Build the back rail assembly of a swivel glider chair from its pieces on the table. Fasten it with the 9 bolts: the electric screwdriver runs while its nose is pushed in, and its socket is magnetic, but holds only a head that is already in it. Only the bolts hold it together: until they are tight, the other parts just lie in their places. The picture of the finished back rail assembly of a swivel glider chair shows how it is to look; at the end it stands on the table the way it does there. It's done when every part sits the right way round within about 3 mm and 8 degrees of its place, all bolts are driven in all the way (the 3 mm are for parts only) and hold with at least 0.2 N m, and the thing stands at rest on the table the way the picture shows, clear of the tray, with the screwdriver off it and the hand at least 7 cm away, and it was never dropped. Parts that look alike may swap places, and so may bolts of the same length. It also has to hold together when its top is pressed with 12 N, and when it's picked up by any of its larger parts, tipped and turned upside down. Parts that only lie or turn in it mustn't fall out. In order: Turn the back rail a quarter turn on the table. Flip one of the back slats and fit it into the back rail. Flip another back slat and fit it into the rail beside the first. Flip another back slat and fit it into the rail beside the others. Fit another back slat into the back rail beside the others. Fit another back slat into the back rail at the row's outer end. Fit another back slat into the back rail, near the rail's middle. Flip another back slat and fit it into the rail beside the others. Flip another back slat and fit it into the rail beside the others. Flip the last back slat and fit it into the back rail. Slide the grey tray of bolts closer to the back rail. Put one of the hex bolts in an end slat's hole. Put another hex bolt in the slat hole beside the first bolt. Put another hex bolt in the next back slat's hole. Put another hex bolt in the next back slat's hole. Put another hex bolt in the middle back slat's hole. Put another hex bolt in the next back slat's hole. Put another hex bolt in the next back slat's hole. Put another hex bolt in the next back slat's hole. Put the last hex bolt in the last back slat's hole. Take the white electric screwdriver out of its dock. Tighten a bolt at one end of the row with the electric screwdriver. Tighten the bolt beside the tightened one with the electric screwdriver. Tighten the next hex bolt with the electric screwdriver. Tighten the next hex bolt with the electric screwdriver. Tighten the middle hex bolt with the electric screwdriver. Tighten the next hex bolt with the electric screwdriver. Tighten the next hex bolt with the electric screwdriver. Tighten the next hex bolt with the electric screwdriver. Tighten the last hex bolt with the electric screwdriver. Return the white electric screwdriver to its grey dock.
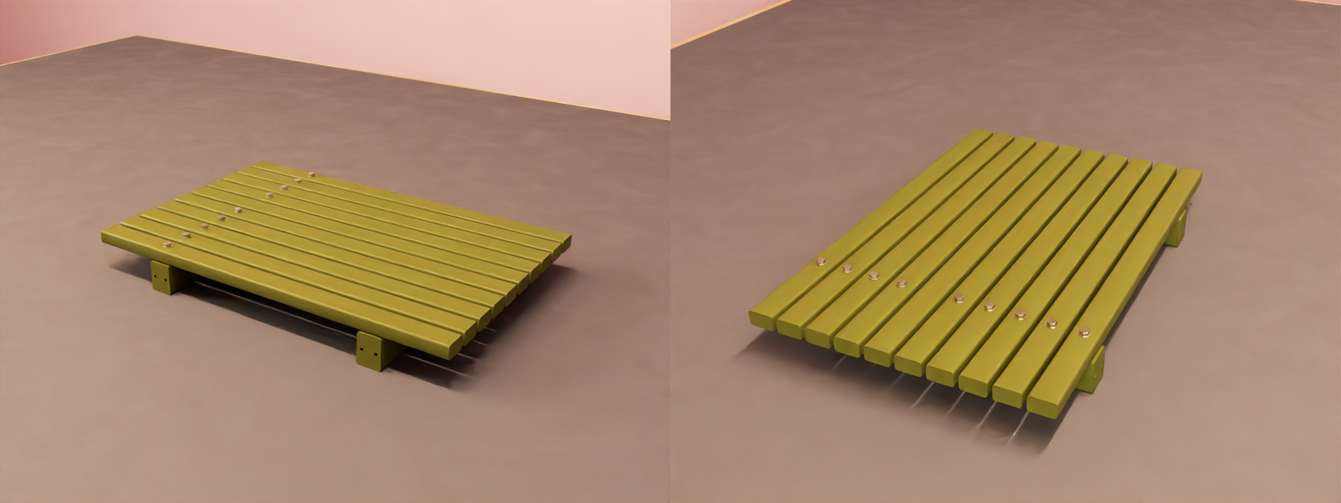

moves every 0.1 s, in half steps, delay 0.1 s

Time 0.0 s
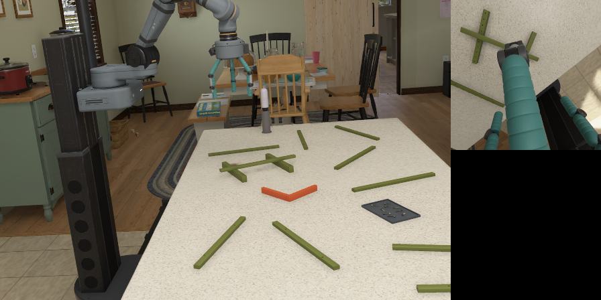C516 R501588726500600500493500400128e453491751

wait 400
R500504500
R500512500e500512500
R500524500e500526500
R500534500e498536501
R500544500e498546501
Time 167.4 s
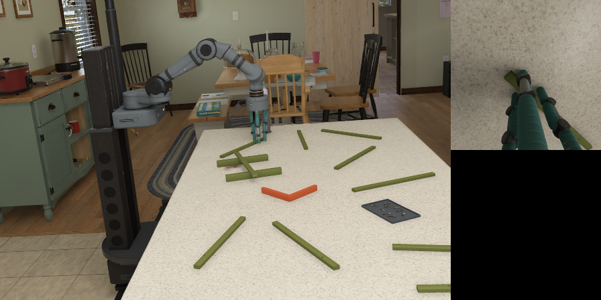C516 R527658834500600500578500438039e477554843

R499474498
R495460493
R484454483
R470458465
R460470447
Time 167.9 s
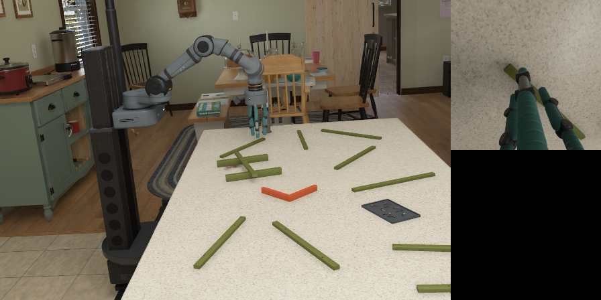C516 R524649831500600500578500438046e472548841

R453482435
R448490429
R445492428
R448492433
R453494442498500501500
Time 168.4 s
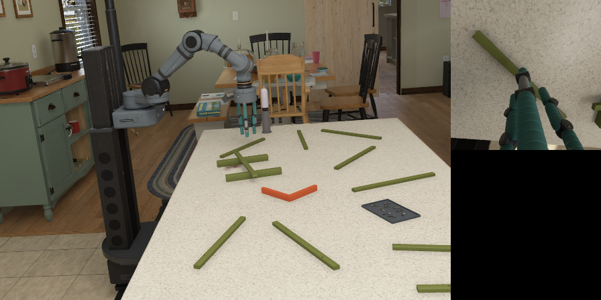C516 R511645813500600500578500438046e461542830

R463494453
R474496470
R484498483
hold
R499500498
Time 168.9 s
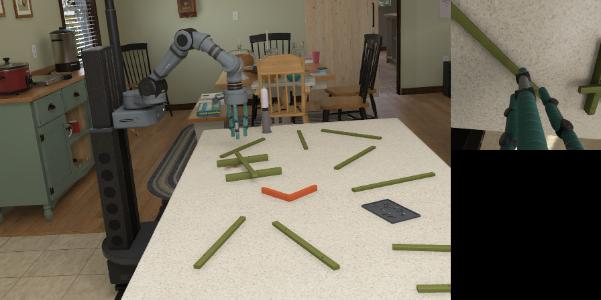C516 R503644804500600500578500438046e457541826

hold
hold
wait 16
R501504502500500500494
R503508503
R507518506
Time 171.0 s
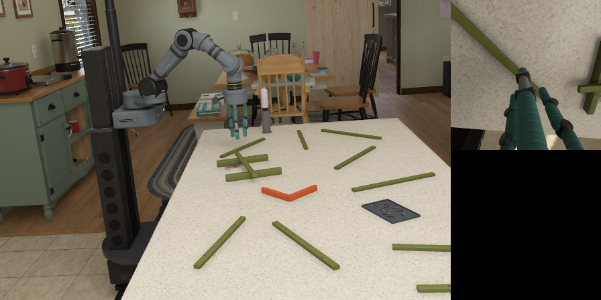C516 R503644804500600499578500438040e458541826

R507528510
R504536514
R504540514
R502538510500502500500
R502530504
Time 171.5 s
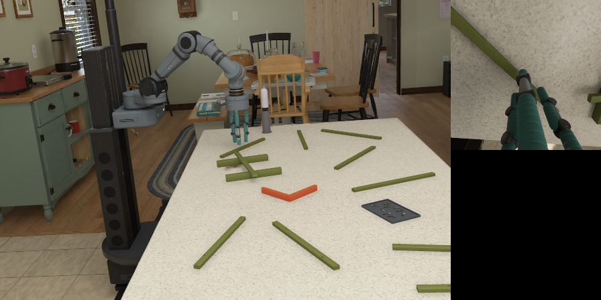C516 R505653807499600499578500438040e462545826

R501520502
R500512500
R502508499
hold
hold
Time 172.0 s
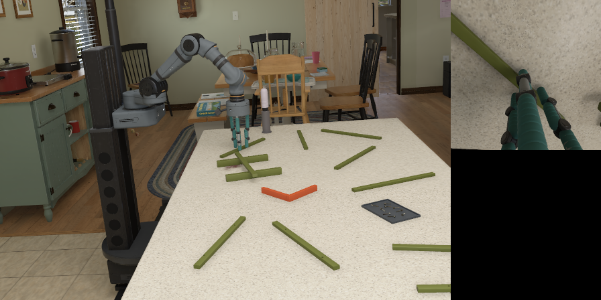C516 R505658807499600500578500437040e463547826

R500498500500500500460
hold
R500500500
hold
hold
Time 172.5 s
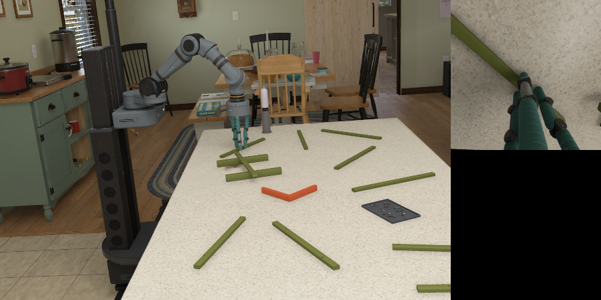C516 R505657807499600499578500437029e463547826

hold
hold
hold
hold
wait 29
R500496500
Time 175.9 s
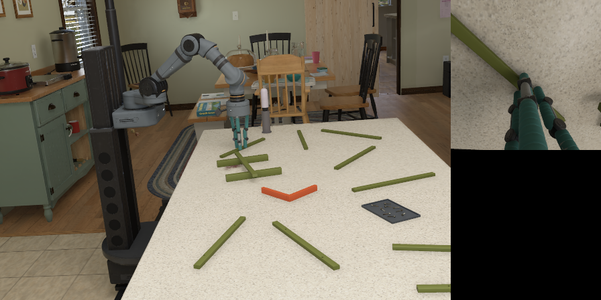C516 R505657807499600499578500437027e463547826

R500488500
R500476500
R500460500
R501450502
R498446501
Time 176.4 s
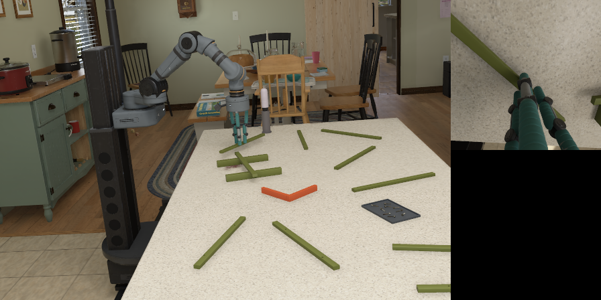C516 R505649807500600499578500437027e460543827

R497454499
R499468498
R502482499
hold
hold
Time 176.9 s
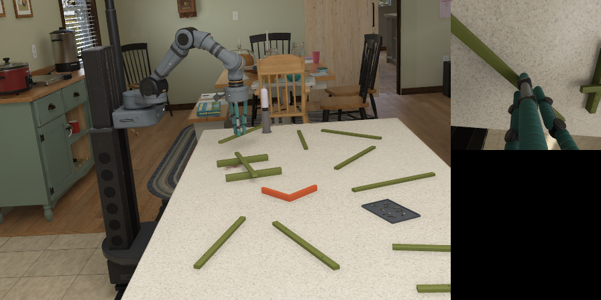C516 R505642807499600499578500437027e458540828

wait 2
B500499500
B500493500
B500482500
B500469500
B500457500
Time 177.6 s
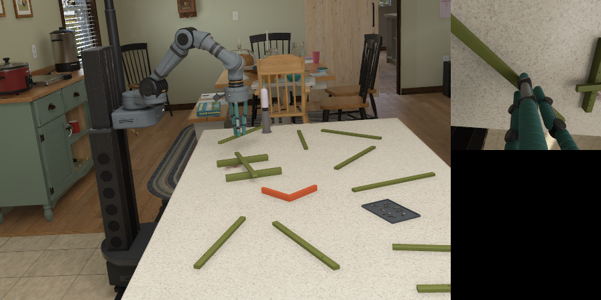C516 R504642800499600499578500437027e457540821

B500448500
B500442500
B500438500
B500436500
B499437500
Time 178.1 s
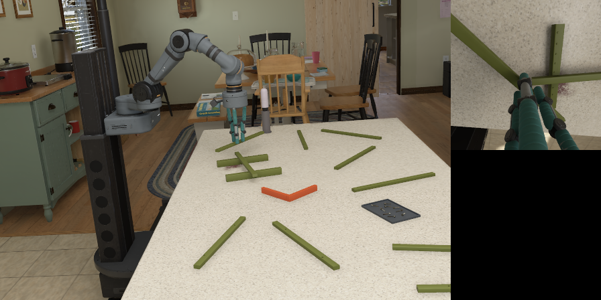C516 R502642768499600499578500437027e455540789

B499441499
B501447499
B501455500
B499465500
B499477500
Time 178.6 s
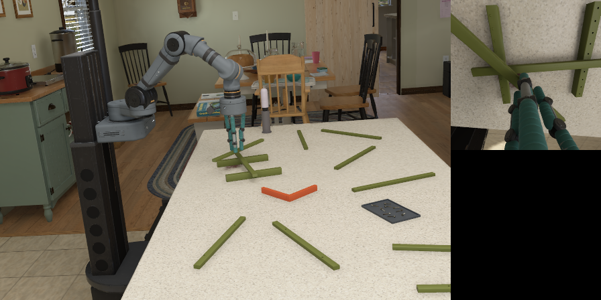C516 R500642740499600500578501437027e453540762

B501489500
hold
hold
hold
hold
